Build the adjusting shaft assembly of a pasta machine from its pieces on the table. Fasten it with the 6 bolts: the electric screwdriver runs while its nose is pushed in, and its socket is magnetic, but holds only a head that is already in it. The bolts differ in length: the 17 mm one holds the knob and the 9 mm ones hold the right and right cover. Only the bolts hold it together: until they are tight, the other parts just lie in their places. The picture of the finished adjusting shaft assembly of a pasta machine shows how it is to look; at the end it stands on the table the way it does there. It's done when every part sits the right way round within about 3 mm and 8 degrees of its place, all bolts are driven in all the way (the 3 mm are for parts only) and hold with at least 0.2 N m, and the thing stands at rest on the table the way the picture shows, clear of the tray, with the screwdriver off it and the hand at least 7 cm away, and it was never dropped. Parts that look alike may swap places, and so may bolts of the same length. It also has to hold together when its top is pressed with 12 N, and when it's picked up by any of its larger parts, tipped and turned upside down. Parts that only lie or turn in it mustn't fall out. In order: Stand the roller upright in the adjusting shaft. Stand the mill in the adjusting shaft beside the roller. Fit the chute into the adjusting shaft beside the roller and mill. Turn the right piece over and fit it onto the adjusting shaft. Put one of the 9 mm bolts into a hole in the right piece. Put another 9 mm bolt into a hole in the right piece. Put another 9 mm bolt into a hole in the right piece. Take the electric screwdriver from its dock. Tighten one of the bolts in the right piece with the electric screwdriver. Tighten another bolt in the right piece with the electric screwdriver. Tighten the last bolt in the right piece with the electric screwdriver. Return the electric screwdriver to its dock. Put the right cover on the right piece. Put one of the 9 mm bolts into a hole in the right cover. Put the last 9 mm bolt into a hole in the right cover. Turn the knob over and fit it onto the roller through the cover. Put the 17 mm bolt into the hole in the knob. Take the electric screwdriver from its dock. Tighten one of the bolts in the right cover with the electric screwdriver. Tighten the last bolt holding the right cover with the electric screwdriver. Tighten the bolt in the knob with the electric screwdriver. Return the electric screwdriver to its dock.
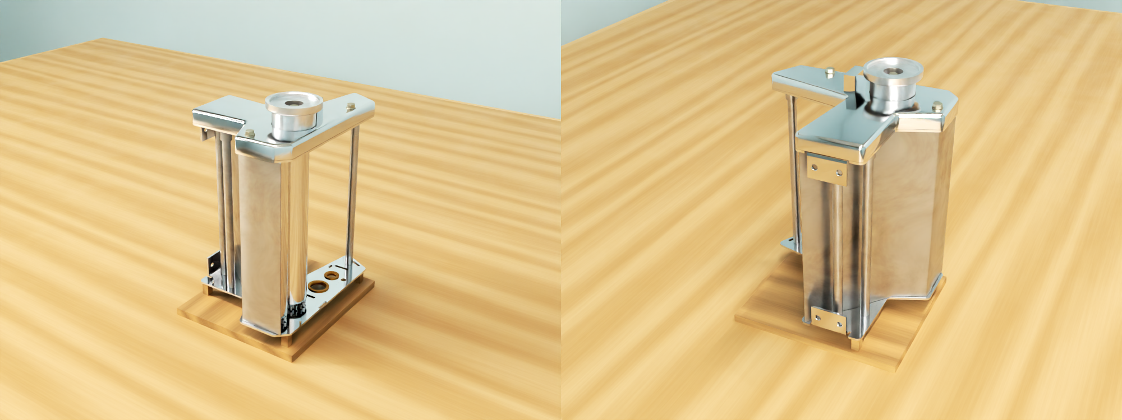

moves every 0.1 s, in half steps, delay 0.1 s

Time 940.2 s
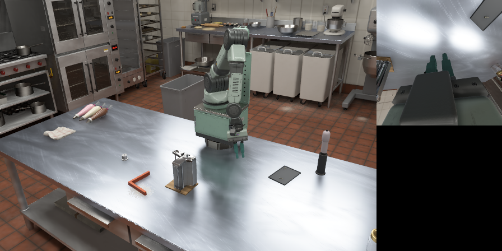C525 R557704587512595472599485492017e552571633

R598526531501486505500
R596528534503486506500
R594530538507486508500
R594530542511484509500
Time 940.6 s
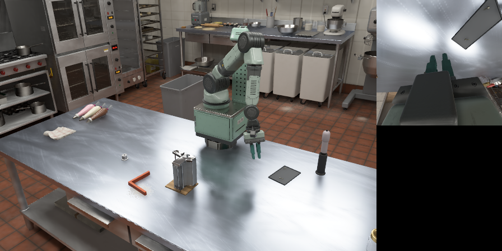C525 R579710594510596475600490501017e571576636

R591532543515482511500
R592532541515480511500
R589530537517480510500
R590530536520478509500
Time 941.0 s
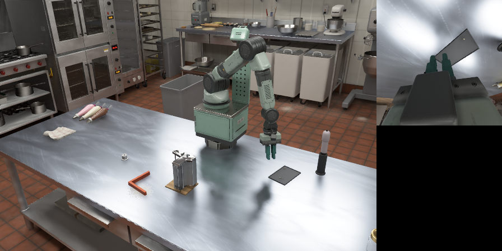C525 R599717603504599486599498515017e572582631

R578530529518480505500
R562530524516484504500
R539526516511490504500
R518520505
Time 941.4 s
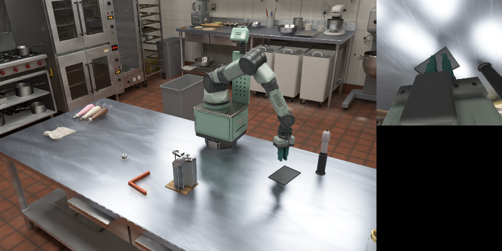C525 R614723609500600499596500528017e571595620

R508512502500498500500
hold
hold
hold
hold
